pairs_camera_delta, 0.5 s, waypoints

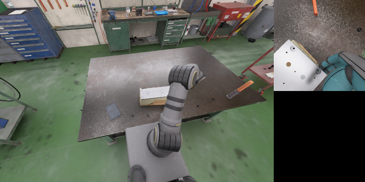R 318 19 755, -76 41 50, 65 43 63, 43, tips 13 12 104, 18 68 105, 3 67 105. Base. Camera 1551, 0 -59 -81

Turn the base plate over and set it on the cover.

position x=+10 y=+3 z=+5 rotation rx=+0.0 ry=+0.1 rz=-0.1 grip=-2 thumb thumb_x=+0 thumb_y=+0 thumb_z=+0 index index_x=+0 index_y=-4 index_z=+0 middle middle_x=+0 middle_y=-2 middle_z=+0 | base forward=+0 left=+1 turn_left=+0.0
